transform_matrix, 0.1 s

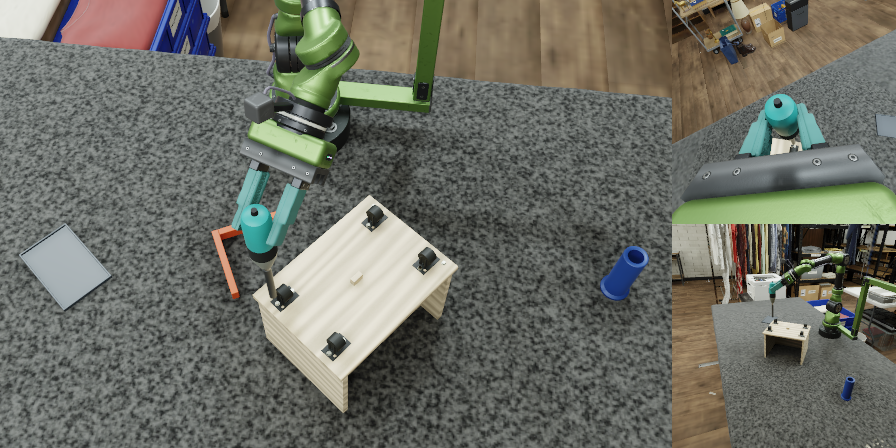R 465 34 384, 76 -28 -59, -35 -94 -1, 37. Camera 894 192 1108, -52 -8 -85, -13 99 -1
matrix: 0.546 -0.348 0.762 0.465 -0.212 -0.937 -0.276 0.034 0.811 -0.011 -0.586 0.384; gripper: 0.037

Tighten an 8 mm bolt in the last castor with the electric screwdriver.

matrix: 0.545 -0.348 0.763 0.464 -0.212 -0.938 -0.276 0.034 0.812 -0.012 -0.584 0.374; gripper: 0.027
